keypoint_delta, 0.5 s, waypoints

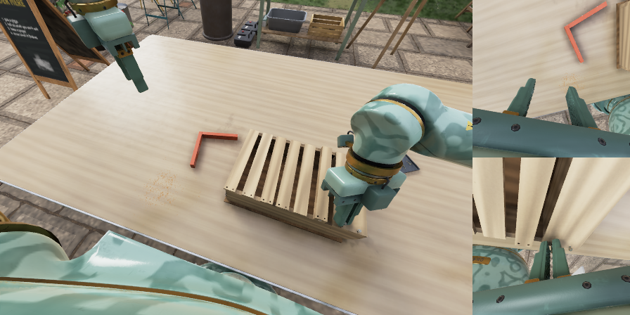R 218 360 87, 3 92 -40, 99 4 16, 6. L -215 214 338, 0 100 -1, 67 -1 -74, 49. Base. Head 18 57. Camera 460, 0 84 55, 100 0 0

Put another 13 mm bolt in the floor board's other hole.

R500501496504502505496502503 L500500500 B500501500
